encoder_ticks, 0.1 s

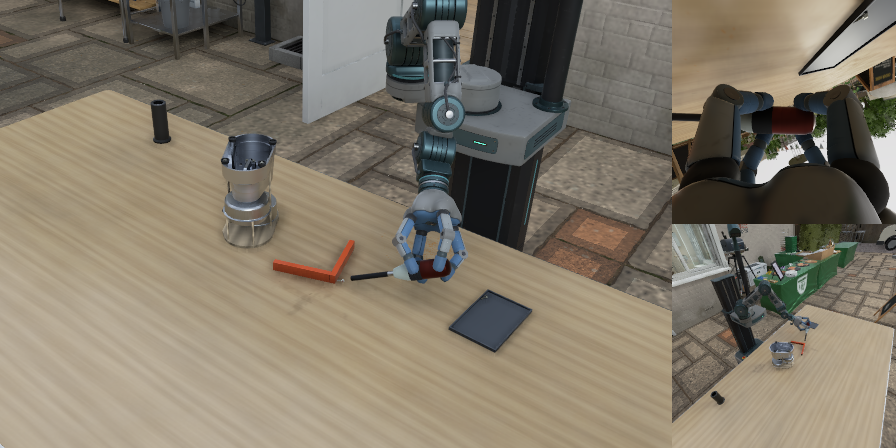R joints 43 -86 48 109 12 -35 -8, 644 238 75, 72 45 -53, 23 57 79, 47, tips 0 -32 156, 31 0 156, 0 34 155, -33 0 156. Torso joints 563. Base. Camera 1651 741 888, -68 -49 -54, -60 80 3
2541,1066,2598,3291,2183,1654,1954,47,0,-32,156,31,0,156,0,34,155,-33,0,156,563,0,0,2048

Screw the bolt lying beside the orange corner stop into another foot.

2545,1071,2609,3291,2176,1643,1946,32,-1,-8,145,1,-12,141,-7,7,142,6,-10,133,564,0,0,2048
